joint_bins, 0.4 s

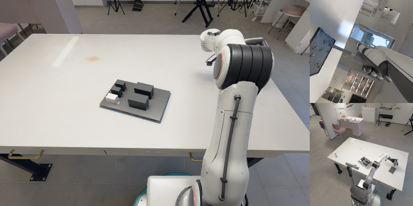R joints 9 36 78 -112 110 0, 573 -353 158, -76 -59 -27, 61 -79 2, 0, tips 93 135 113, 30 47 100, 8 46 82, -16 48 81, -41 58 65. Torso joints 290. Base. Head 0 50. Camera 19 156 592, 64 0 -77, 0 -100 0

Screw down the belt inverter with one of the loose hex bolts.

128 129 130 128 127 131 0 128 128 128 128 128 128 128 128 128 128 128 128 128 128 128 128 128 128 128 128 128
